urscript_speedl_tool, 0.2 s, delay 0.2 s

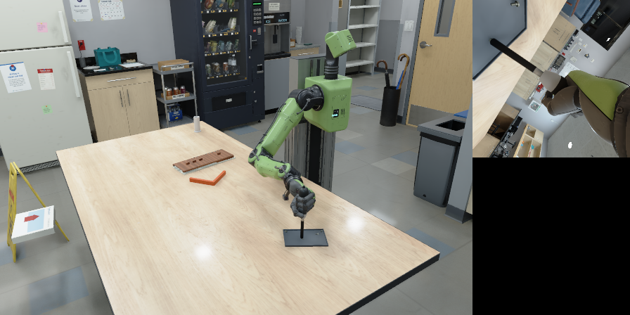R 166 631 1000, -52 5 -86, 86 3 -51, 0, tips 35 64 102, 20 38 67, 5 37 67, -10 35 60. Base. Camera 778, -2 40 92, 100 4 0

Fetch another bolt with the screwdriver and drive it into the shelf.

speedl(in_tool([-0.001, 0.046, -0.008, 0.02, 0.00, 0.00]), a=5)
rq_move(255)
set_thumb([0.000, 0.000, 0.000])
set_index([0.000, 0.000, 0.000])
set_middle([0.000, 0.000, 0.000])
set_ring([0.000, 0.000, 0.000])
set_base([0.000, 0.000, 0.00])
